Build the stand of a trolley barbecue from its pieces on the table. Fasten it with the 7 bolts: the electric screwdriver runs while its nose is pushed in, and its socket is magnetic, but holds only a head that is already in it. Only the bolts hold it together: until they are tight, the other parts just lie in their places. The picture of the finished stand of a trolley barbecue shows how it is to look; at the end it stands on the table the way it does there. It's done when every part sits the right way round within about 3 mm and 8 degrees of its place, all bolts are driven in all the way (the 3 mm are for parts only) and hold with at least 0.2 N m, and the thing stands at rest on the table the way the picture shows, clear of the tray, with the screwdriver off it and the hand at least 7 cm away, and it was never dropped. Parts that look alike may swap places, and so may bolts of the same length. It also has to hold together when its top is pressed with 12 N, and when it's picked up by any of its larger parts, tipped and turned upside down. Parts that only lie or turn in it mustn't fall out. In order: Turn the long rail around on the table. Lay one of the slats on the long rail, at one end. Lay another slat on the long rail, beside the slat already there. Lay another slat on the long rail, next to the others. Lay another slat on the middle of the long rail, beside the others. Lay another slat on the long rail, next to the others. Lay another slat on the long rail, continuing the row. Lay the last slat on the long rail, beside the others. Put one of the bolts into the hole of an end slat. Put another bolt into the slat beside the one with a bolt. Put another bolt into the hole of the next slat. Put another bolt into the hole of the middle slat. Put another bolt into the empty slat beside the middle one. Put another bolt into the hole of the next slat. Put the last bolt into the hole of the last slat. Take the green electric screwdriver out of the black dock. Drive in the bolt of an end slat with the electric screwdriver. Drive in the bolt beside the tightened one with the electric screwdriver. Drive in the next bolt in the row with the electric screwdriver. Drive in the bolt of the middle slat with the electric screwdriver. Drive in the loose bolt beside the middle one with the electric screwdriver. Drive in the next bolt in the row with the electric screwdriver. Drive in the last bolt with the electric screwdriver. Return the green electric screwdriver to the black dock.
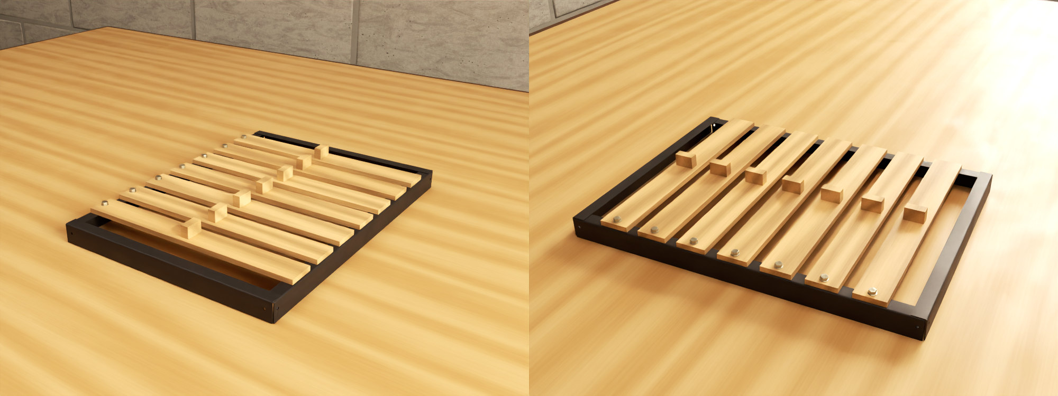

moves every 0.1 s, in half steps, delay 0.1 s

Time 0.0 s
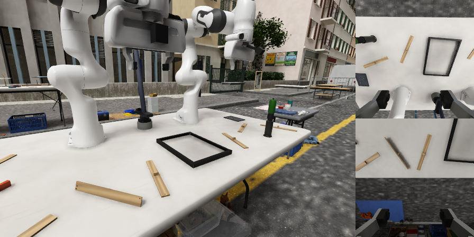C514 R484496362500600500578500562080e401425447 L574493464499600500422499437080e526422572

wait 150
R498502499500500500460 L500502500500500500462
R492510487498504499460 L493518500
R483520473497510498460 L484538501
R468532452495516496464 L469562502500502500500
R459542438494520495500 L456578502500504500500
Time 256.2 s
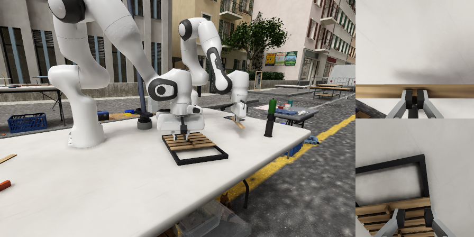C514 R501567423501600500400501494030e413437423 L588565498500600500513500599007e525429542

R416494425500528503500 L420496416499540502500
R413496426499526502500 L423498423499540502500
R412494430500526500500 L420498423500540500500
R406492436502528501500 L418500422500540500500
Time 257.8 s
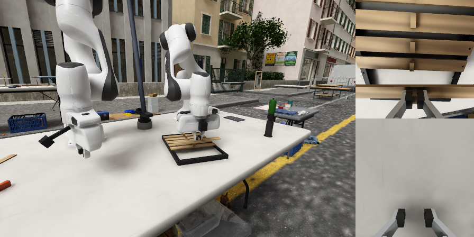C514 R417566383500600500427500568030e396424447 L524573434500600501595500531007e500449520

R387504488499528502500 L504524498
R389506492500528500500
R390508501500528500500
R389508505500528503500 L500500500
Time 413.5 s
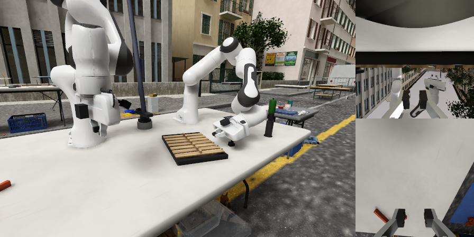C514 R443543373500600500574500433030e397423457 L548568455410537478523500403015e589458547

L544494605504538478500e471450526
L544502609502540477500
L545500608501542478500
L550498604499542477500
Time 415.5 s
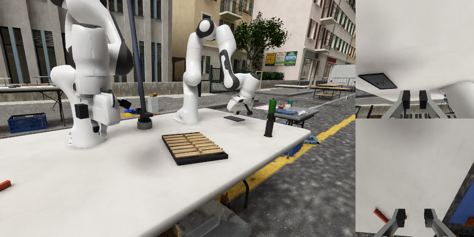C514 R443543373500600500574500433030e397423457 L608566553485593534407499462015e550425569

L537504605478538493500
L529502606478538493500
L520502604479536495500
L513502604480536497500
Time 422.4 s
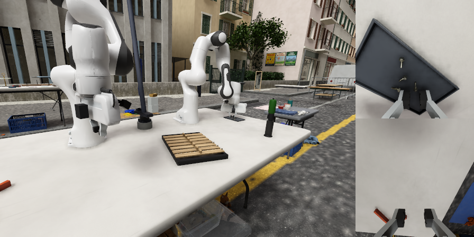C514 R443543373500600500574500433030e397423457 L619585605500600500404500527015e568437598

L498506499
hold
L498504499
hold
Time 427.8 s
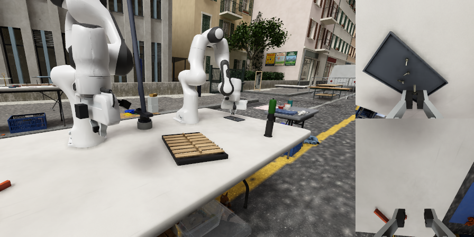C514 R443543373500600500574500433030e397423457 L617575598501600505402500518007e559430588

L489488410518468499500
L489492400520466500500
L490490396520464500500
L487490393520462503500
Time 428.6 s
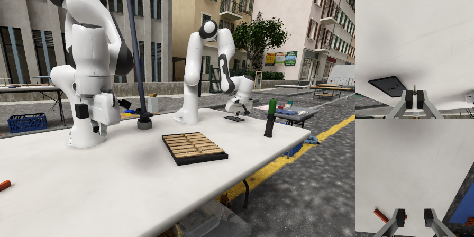C514 R443542373500600499574500433030e397423457 L609570556487594533407500463007e554427568

L446492408522460511500
L439496410519460514500
L437498411518460516500
L434498414517460517500e520514463
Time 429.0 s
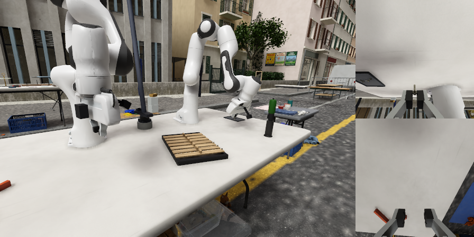C514 R443542373500600499574500433030e397423457 L597569538469586539422501437007e556428561

L433498416517460517500
L430494416514460518500
L429494415512458521500
L433492413509458522500
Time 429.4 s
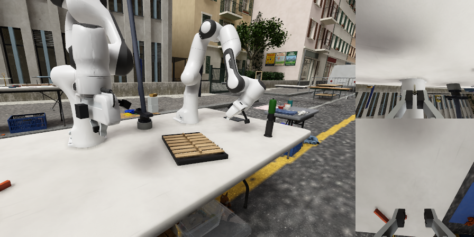C514 R443542373500600499574500433030e397423457 L581567520448577537443501418007e559431554

L437494414509458522500
L438496409508458523500
L438500405507458525500
L445502400504456525500
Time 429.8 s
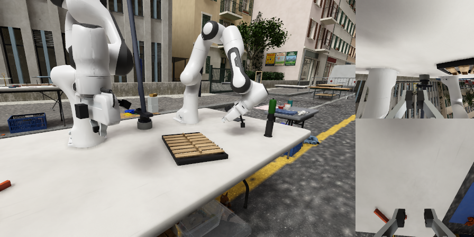C514 R443542373500600499574500433030e397423457 L568566501428565523470501405007e564436548

L449502398502456524500
L452502397501456526500
L452502397499456524500e537534483
L453502398497456525500
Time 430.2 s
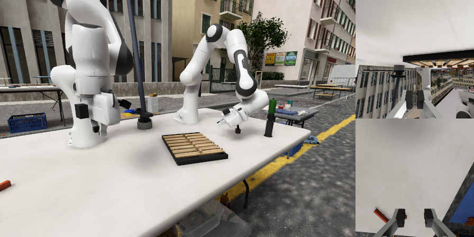C514 R443543373500600499574500433030e397423457 L556566479414551501500501400007e571442543

L454502401495456524500
L454510411493460522500
L456518428493468520500
L466526455494480515500
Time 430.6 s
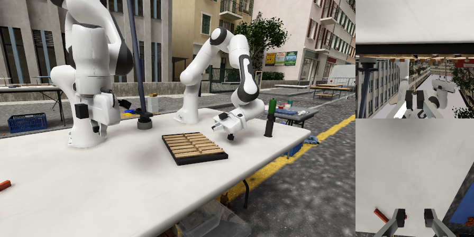C514 R443542373500600499574500433030e397423457 L545568461410536477525501403007e577450538

L478528476494490511500
L492520491
L500508497499498502500
hold
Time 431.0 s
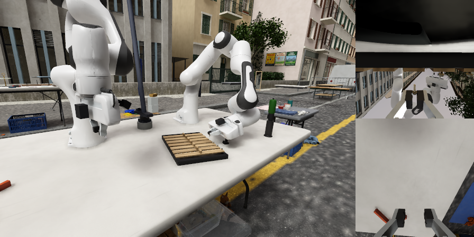C514 R443543373500600499574500433030e397423457 L542571458409531472529500404007e580455536

hold
hold
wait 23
L502508501
L505520504
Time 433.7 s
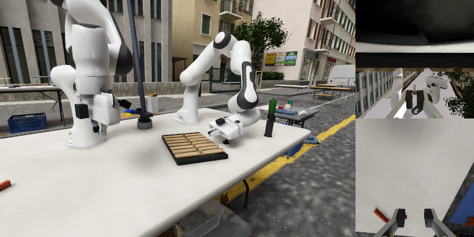C514 R443543373500600500574500433030e397423457 L542571458409531472529500404007e580455536

L504526505
L503522502
L500514500
hold
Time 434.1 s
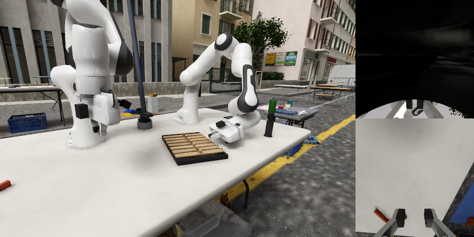C514 R443543373500600500574500433030e397423457 L543576459409531472529500404007e582458535

hold
hold
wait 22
L500502500
hold
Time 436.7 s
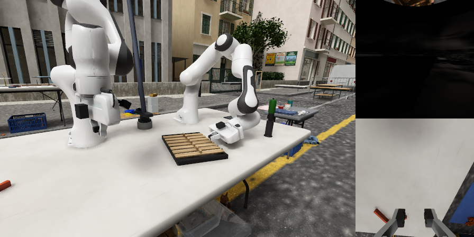C514 R443543373500600500574500433030e397423457 L543577459409531472529500404007e582458535

L500504500501500498500
L500506500
hold
hold
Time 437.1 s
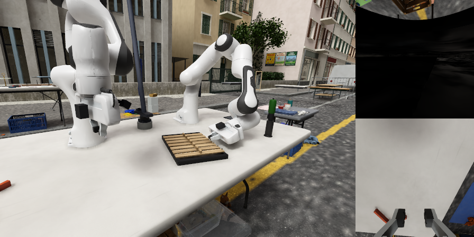C514 R443543373500600500574500433030e397423457 L543577459409532472529501404007e582459534

L501500498
hold
hold
hold
hold
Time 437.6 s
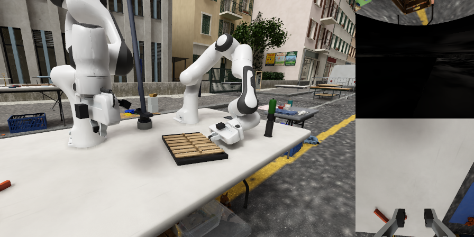C514 R443543373500600500574500433030e397423457 L543577459409532472529501404007e582459534

hold
hold
hold
hold
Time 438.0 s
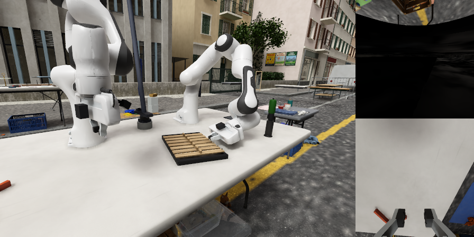C514 R443543373500600500574500433030e397423457 L543577459409532472529501404007e582459534

hold
hold
hold
hold
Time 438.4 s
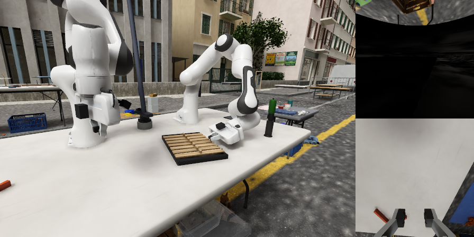C514 R443543373500600500574500433030e397423457 L543577459409532472529501404007e582459534

hold
hold
hold
L500502500
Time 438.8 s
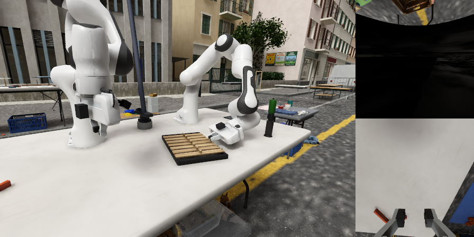C514 R443543373500600500574500433030e397423457 L543577459409532472529501404007e582459534

L500504500
hold
hold
hold
hold
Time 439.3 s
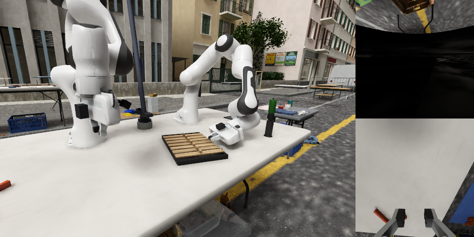C514 R443543373500600500574500433030e397423457 L543578459409532472529501404007e582459534

hold
hold
hold
hold
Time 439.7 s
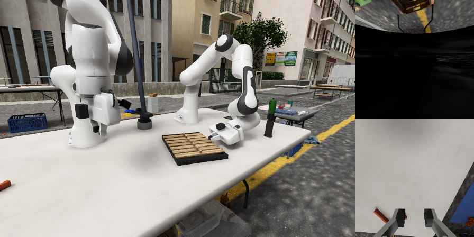C514 R443543373500600500574500433030e397423457 L543578459409532472529501404007e582459534

hold
hold
hold
hold
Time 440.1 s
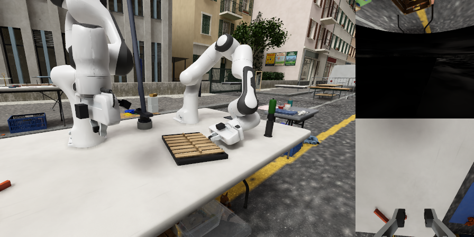C514 R443543373500600500574500433030e397423457 L543578459409532472529501404007e582459534

hold
hold
hold
hold
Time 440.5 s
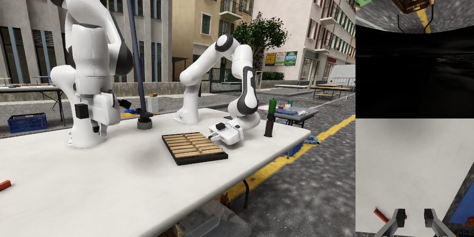C514 R443543373500600500574500433030e397423457 L543578459409532472529501404007e582459534

hold
hold
hold
hold
hold
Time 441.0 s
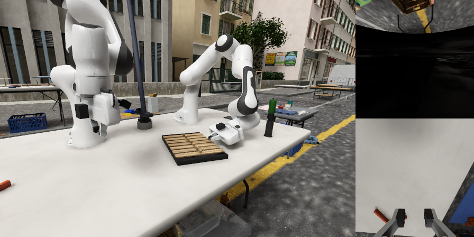C514 R443543373500600500574500433030e397423457 L543578459409532472529501404007e582459534

hold
hold
hold
hold
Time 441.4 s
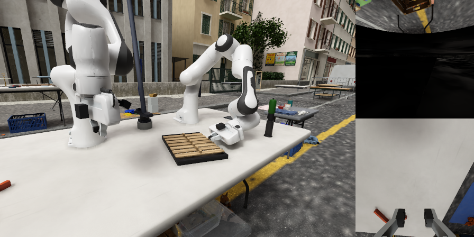C514 R443543373500600500574500433030e397423457 L543578459409532472529501404007e582459534

hold
hold
hold
hold
hold
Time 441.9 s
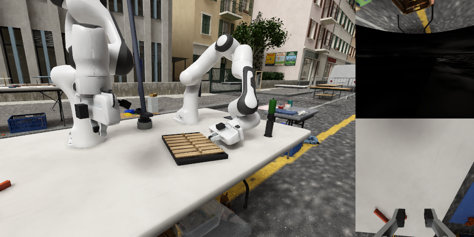C514 R443543373500600500574500433030e397423457 L543578459409532472529501404007e582459534

hold
hold
hold
hold
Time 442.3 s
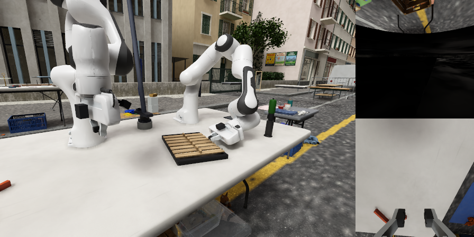C514 R443543373500600500574500433030e397423457 L543578459409532472529501404007e582459534

hold
hold
hold
hold
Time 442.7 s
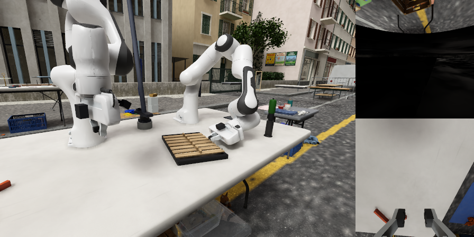C514 R443543373500600500574500433030e397423457 L543578459409532472529501404007e582459534

hold
hold
hold
hold
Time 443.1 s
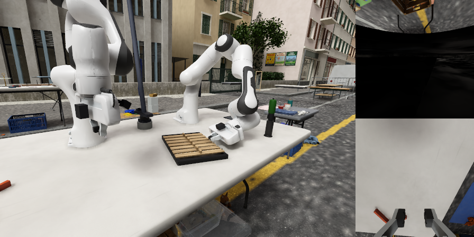C514 R443543373500600500574500433030e397423457 L543578459409532472529501404007e582459534

hold
hold
hold
hold
hold
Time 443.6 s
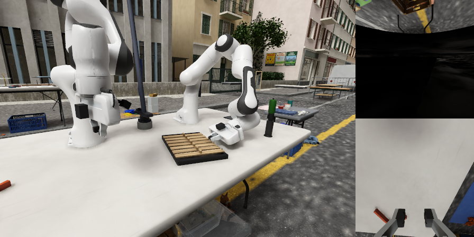C514 R443543373500600500574500433030e397423457 L543578459409532472529501404007e582459534

hold
hold
hold
hold
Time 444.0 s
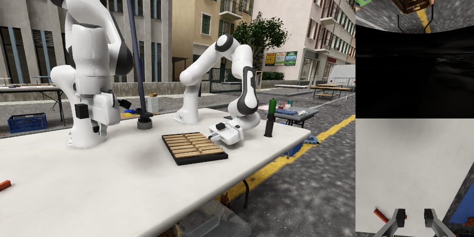C514 R443543373500600500574500433030e397423457 L543578459409532472529501404007e582459534

hold
hold
hold
hold
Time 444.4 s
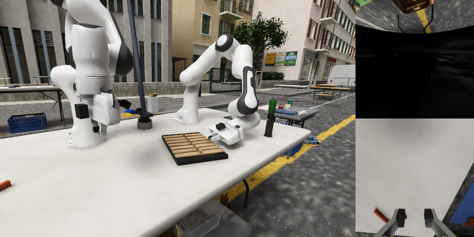C514 R443543373500600500574500433030e397423457 L543578459409532472529501404007e582459534

hold
hold
hold
hold
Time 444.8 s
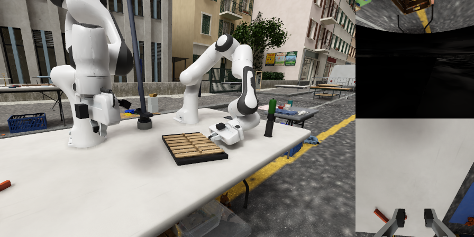C514 R443543373500600500574500433030e397423457 L543578459409532472529501404007e582459534

hold
hold
hold
hold
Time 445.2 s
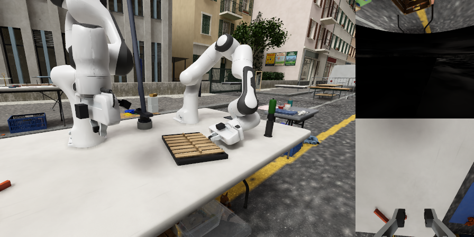C514 R443543373500600500574500433030e397423457 L543578459409532472529501404007e582459534

hold
hold
hold
hold
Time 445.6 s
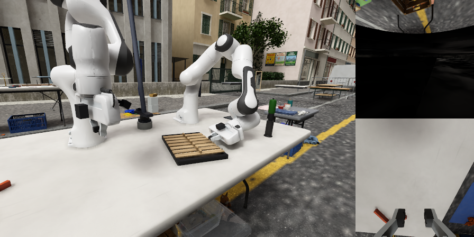C514 R443543373500600500574500433030e397423457 L543578459409532472529501404007e582459534

hold
hold
hold
hold
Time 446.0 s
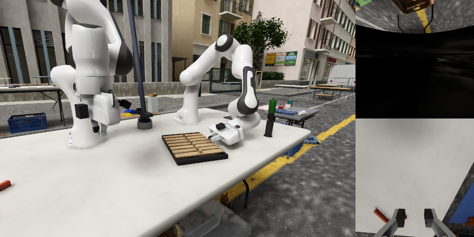C514 R443543373500600500574500433030e397423457 L543578459409532472529501404007e582459534

hold
hold
hold
hold
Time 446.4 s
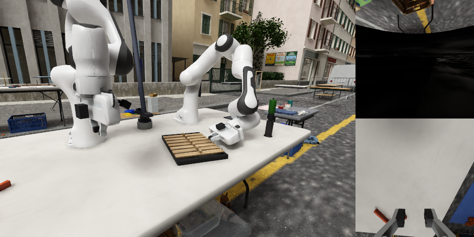C514 R443543373500600500574500433030e397423457 L543578459409532472529501404007e582459534

hold
L500500500500500500508
hold
hold
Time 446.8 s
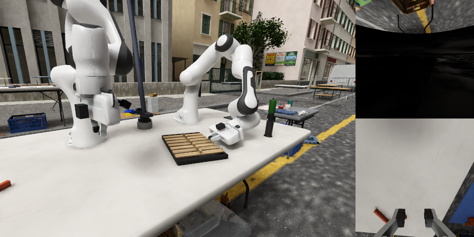C514 R443543373500600500574500433030e397423457 L543578459409532472529501404012e582459534

hold
L499490502
L499472502
L503454512501502498500
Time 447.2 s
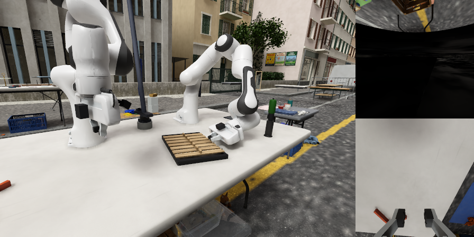C514 R443543373500600500574500433030e397423457 L543577459409532472529501404015e581457535

L510444537503506492500
L519452566502510487503
L529474589504512481500
L536492603505514479500
